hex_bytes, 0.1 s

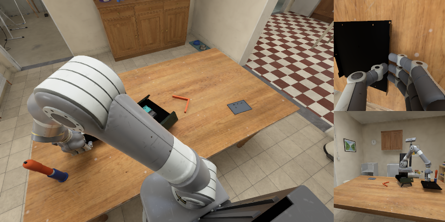R -448 693 319, -11 96 25, 39 27 -88, 0, tips 0 -14 174, 30 6 178, 0 6 177, -30 6 177. Base. Camera 775, 0 79 62, 100 0 0

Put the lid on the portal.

8697D475880A81285AFFF800800800800800800800800800800800800800800800
